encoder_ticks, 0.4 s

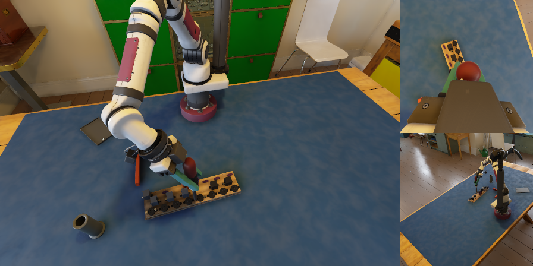R joints 27 35 92 15 73 -137, 436 -80 165, 17 48 -86, 94 -34 0, 30. Camera 654 -95 614, -63 9 -77, 18 98 -3
2352,2450,3090,2217,2881,495,30

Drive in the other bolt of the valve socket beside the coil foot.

2346,2445,3093,2214,2875,504,0
